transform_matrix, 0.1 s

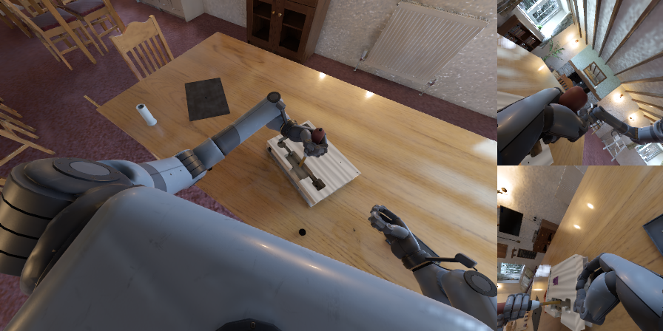R 359 -287 120, 35 94 1, 77 -29 -57, 0, tips 18 39 107, 24 50 109, 6 43 72, -13 41 64. L 422 -82 214, -91 -42 3, -42 91 -2, 0, tips 38 -58 105, 24 -36 71, 6 -35 71, -12 -31 65. Base. Head 21 62. Camera 111 23 648, 43 17 -88, 36 -93 0
right matrix: 0.527 0.772 0.354 0.359 -0.205 -0.289 0.935 -0.287 0.825 -0.566 0.006 0.120; gripper: 0.000; thumb: 0.018 0.039 0.107; index: 0.024 0.050 0.109; middle: 0.006 0.043 0.072; ring: -0.013 0.041 0.064
left matrix: 0.023 -0.423 -0.906 0.422 0.030 0.906 -0.423 -0.082 0.999 -0.018 0.033 0.214; gripper: 0.000; thumb: 0.038 -0.058 0.105; index: 0.024 -0.036 0.071; middle: 0.006 -0.035 0.071; ring: -0.012 -0.031 0.065
base: 0.000 0.000 0.000
head: 0.366 1.086

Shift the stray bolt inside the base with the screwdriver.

right matrix: 0.527 0.773 0.354 0.359 -0.205 -0.289 0.935 -0.286 0.825 -0.565 0.006 0.120; thumb: 0.018 0.040 0.107; index: 0.024 0.050 0.108
left matrix: 0.016 -0.423 -0.906 0.418 0.029 0.906 -0.423 -0.084 0.999 -0.019 0.027 0.222; thumb: 0.037 -0.065 0.102; index: 0.025 -0.044 0.056; middle: 0.007 -0.043 0.057; ring: -0.013 -0.041 0.054
